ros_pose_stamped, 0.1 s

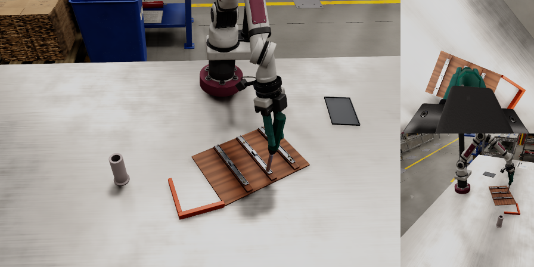R 462 108 925, 25 23 -94, 69 -73 1, 27. Camera 1082 -115 1591, -70 2 -72, 3 100 0
pose: {position: {x: 0.4618, y: 0.1080, z: 0.9252}, orientation: {x: -0.915, y: -0.364, z: -0.162, w: 0.060}}
gripper: {position: 0.0273}

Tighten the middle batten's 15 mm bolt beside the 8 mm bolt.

pose: {position: {x: 0.4605, y: 0.1094, z: 0.9202}, orientation: {x: -0.916, y: -0.364, z: -0.157, w: 0.066}}
gripper: {position: 0.0000}
